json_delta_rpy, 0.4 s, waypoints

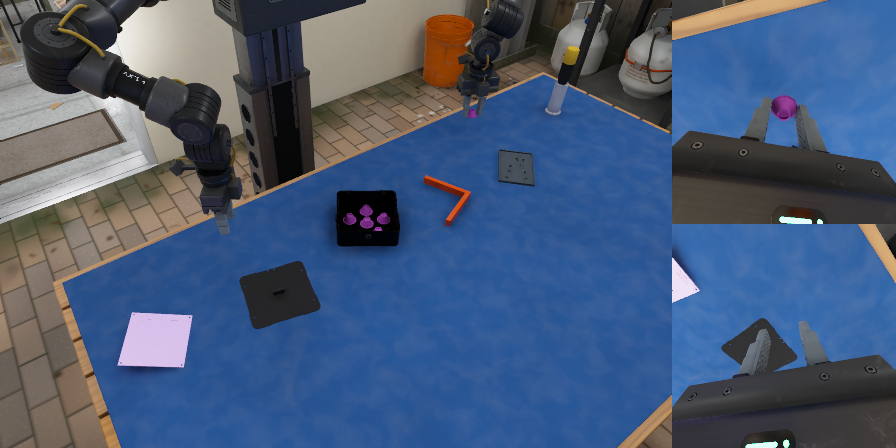R 399 -399 131, 0 0 -100, -80 59 0, 38. L 328 438 68, 0 0 -100, 41 91 0, 32. Base. Camera 1181 -625 873, -60 39 -70, 56 83 -2

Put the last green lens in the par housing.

{"right": {"position": {"x": -24.8, "y": -23.2, "z": 0.6}, "rotation": {"roll": -0.1, "pitch": 0.0, "yaw": -3.5}}, "left": {"position": {"x": 25.5, "y": -20.2, "z": -0.1}, "rotation": {"roll": -0.1, "pitch": 0.0, "yaw": -3.5}, "grip": 0.00}, "base": {"forward": 0.0, "left": 0.0, "turn_left": -5.1}}
